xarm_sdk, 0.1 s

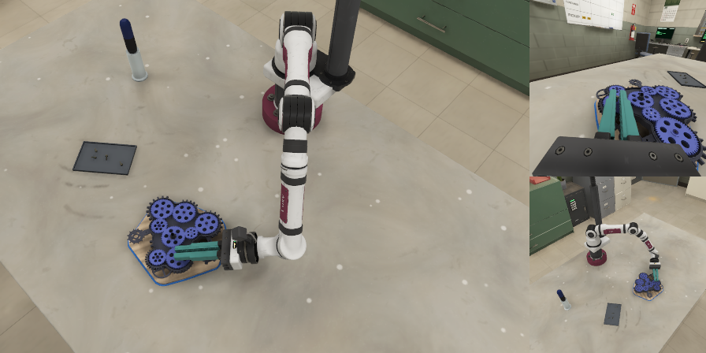R 522 125 58, 67 -72 -18, -74 -67 -2, 6. Camera 731 574 1024, -42 -39 -82, -68 73 0
arm.set_servo_cartesian([521.6, 125.5, 58.2, -175.0, -79.8, -52.5])
arm.set_gripper_position(64)

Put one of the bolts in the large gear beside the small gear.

arm.set_servo_cartesian([522.4, 124.7, 55.6, -177.9, -79.4, -49.6])
arm.set_gripper_position(0)
